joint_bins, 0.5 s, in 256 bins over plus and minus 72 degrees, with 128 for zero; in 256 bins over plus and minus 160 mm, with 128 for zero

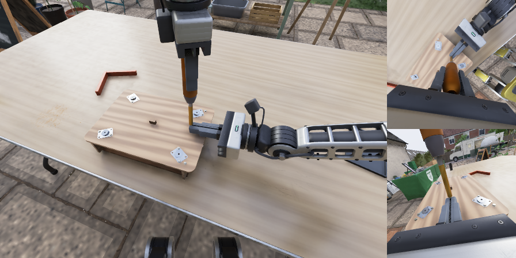R joints 69 50 -109 113 -119 -18 0, 396 -3 86, 30 95 -13, 95 -30 0, 2. L joints 104 16 -84 95 -76 98 0, 399 7 237, 0 -1 -100, -99 -17 0, 30. Torso joints 335. Base. Head 0 52. Camera 115 0 441, 62 0 -79, 0 -100 0

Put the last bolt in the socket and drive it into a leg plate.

128 128 128 128 128 128 128 0 126 128 127 129 126 126 129 1 128 128 128 128 128 128
